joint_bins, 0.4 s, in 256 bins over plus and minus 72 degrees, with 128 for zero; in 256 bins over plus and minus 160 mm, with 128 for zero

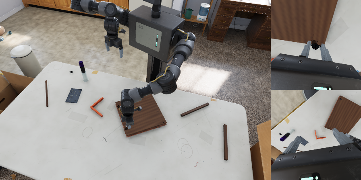R joints 121 20 -83 128 -84 34 -158, 369 -112 408, -1 0 -100, 0 100 0, 110. L joints 87 16 -111 65 -69 7 104, 614 198 97, -1 0 -100, 60 80 0, 34. Torso joints 766. Base. Camera 1070 586 1166, -52 -38 -76, -60 80 1

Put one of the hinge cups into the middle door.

128 128 128 128 128 128 128 255 123 115 124 101 130 137 121 60 128 128 128 128
